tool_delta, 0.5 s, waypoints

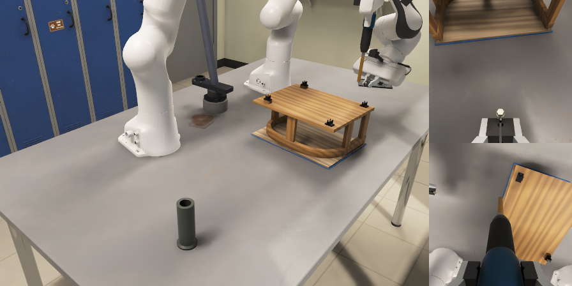R 476 231 1216, 1 100 -1, -50 0 -86, 34. L 581 493 1385, -67 59 -45, -56 -1 83, 2. Camera 620, 0 47 88, 100 0 0

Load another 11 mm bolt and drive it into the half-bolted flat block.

R500501499500500500466 L596438584501536500498
